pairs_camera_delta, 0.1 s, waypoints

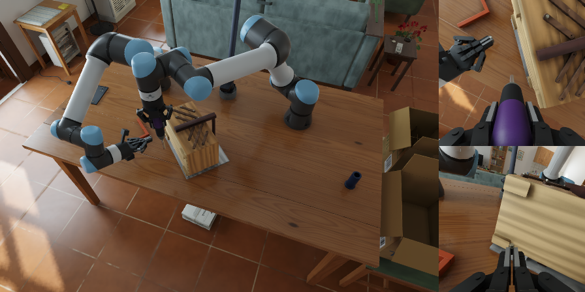R -335 -26 1342, 71 -37 60, 71 37 -60, 2. L -239 -91 1127, -1 60 80, 98 -14 11, 35. Camera 1169, 0 -60 -80

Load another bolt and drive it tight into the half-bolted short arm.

R: position x=+36 y=+30 z=-29 rotation rx=+8.9 ry=+5.8 rz=+8.3 grip=-2 | L: position x=+0 y=-1 z=-1 rotation rx=+0.1 ry=+0.1 rz=-0.1 grip=-10
